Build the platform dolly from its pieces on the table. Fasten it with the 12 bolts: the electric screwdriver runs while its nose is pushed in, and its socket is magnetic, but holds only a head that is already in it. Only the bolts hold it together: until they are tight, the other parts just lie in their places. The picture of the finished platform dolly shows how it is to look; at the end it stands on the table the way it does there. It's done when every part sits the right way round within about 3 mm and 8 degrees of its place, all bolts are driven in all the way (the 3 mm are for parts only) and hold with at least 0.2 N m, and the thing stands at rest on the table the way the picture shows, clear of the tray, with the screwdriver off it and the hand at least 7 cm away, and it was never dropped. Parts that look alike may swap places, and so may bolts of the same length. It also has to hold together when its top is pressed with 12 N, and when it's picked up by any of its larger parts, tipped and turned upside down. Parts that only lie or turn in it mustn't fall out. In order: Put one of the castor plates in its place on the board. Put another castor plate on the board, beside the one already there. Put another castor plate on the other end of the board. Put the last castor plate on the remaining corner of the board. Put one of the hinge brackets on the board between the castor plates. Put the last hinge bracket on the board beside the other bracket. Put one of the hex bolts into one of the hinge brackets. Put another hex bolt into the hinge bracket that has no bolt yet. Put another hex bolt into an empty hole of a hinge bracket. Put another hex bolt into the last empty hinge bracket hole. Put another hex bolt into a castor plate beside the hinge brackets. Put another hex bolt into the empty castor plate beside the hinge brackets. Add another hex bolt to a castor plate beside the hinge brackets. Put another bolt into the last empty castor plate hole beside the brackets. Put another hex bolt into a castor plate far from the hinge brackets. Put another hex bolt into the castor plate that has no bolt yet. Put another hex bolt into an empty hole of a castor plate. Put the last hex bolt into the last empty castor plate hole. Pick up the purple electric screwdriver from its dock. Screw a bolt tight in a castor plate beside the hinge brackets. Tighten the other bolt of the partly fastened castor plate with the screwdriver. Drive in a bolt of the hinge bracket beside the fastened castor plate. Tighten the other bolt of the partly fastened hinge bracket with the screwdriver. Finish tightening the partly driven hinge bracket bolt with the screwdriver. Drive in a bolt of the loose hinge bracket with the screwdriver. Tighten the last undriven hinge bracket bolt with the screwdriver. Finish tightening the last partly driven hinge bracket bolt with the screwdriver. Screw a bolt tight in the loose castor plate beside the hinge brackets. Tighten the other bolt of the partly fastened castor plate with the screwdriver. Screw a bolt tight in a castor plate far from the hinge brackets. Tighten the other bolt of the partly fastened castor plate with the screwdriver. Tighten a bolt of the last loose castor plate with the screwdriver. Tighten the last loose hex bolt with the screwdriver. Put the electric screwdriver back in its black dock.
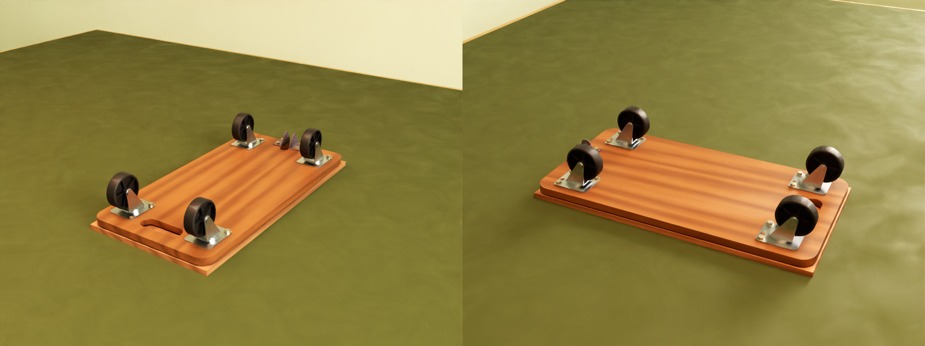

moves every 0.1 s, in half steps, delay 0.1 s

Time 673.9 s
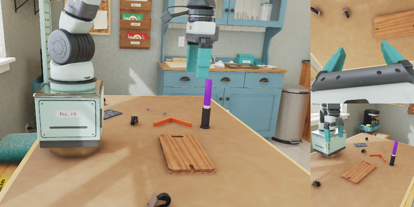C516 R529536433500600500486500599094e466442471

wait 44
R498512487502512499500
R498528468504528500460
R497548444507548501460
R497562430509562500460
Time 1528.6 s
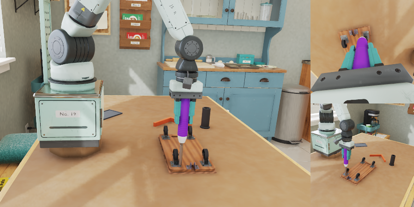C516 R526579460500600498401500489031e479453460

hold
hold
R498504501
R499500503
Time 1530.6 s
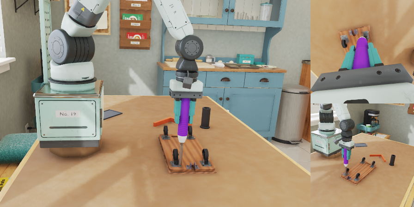C516 R526578460500600498401499489031e479453460

hold
R498504501
hold
R498506501
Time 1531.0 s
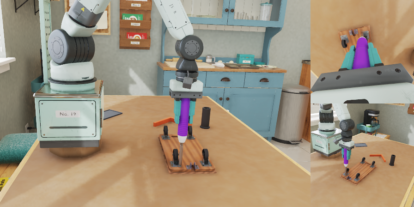C516 R526578460500600498401500489031e478453460

hold
hold
hold
hold
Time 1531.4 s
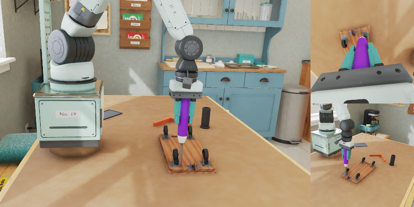C516 R526579460500600498401500489031e479453460

R500506500
hold
hold
hold
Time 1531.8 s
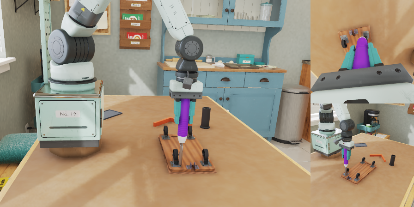C516 R526579460500600498401499489031e479453460

hold
hold
hold
hold
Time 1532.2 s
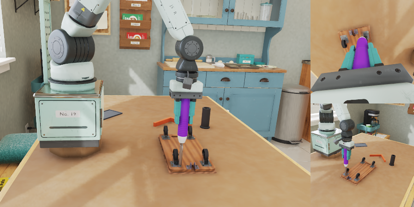C516 R526579460500600498401499489031e479453460

hold
hold
hold
hold
